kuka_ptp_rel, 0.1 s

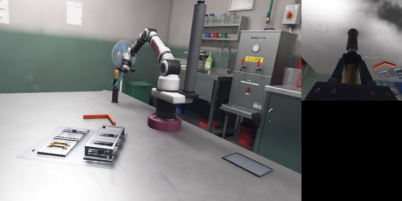R joints 98 53 66 5 86 -144, 46 -495 125, 50 7 -86, -14 99 0, 33. Camera 711 862 376, -57 -79 -22, -82 56 10

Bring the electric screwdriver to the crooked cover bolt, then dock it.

PTP_REL {A1 -0.11, A2 0.11, A3 0.26, A4 0.27, A5 -0.47, A6 0.07}
GRIP(0.0)
